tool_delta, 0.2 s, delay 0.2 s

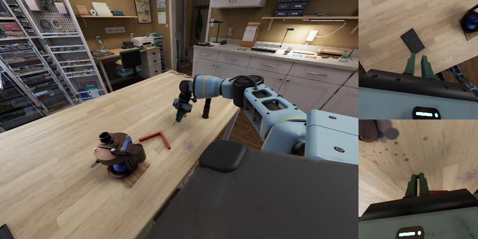R -5 484 572, -25 94 -22, 71 2 -70, 7. L -493 250 -55, -10 93 36, 97 0 26, 17. Base. Head -50 40. Camera 523, 0 65 76, 100 0 0

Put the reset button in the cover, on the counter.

R443515477498499446493 L500500500 B500500500 E501500
